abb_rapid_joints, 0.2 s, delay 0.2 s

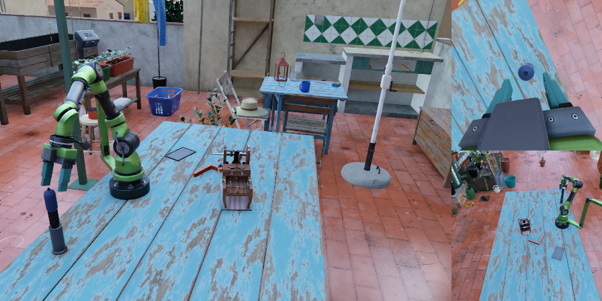R joints 42 -21 -84 111 -53 65 20, -323 -251 237, -32 -18 -93, -50 87 0, 62. Camera -461 -1364 811, 53 75 -40, 83 -56 4
MoveAbsJ [41.6,-20.8,-84.2,110.6,-53.2,64.5,20.1], vmax, fine, tool0;
g_MoveTo 61.6;

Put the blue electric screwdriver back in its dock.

Stop;
